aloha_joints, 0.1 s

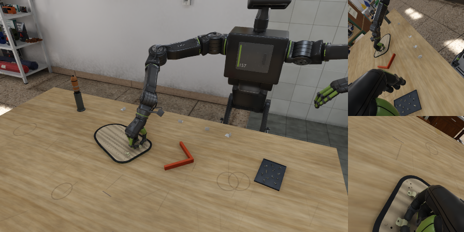R joints 81 54 -105 73 -118 41 -118, 603 -400 12, -1 10 -99, 92 -39 -5, 2, tips 17 34 106, 18 57 108, 7 45 65, -10 41 58, -21 40 53. L joints 135 70 -125 93 -41 85 110, 402 333 282, 0 0 -100, -1 100 0, 96, tips 15 12 123, 21 -106 124, 4 -106 125, -13 -107 122, -28 -104 102. Torso joints 361. Base. Camera 1340 74 728, -78 -32 -54, -38 93 0
[2.351, 1.230, -2.180, 1.619, -0.716, 1.476, 1.914, 1.00, 0.015, 0.012, 0.123, 0.021, -0.106, 0.124, 0.004, -0.106, 0.125, -0.013, -0.107, 0.122, -0.028, -0.104, 0.102, 1.420, 0.943, -1.839, 1.275, -2.055, 0.719, -2.065, 0.02, 0.017, 0.034, 0.106, 0.018, 0.057, 0.108, 0.007, 0.045, 0.065, -0.010, 0.041, 0.058, -0.021, 0.040, 0.053, 0.361, 0.000, 0.000, 0.000]

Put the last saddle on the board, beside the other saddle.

[2.351, 1.230, -2.180, 1.619, -0.716, 1.476, 1.913, 1.00, 0.015, 0.012, 0.123, 0.021, -0.106, 0.124, 0.004, -0.106, 0.125, -0.013, -0.107, 0.122, -0.028, -0.104, 0.102, 1.407, 0.940, -1.833, 1.253, -2.024, 0.689, -2.092, 0.01, 0.017, 0.036, 0.105, 0.019, 0.052, 0.106, 0.006, 0.045, 0.065, -0.011, 0.042, 0.058, -0.021, 0.040, 0.053, 0.361, 0.000, 0.000, 0.000]
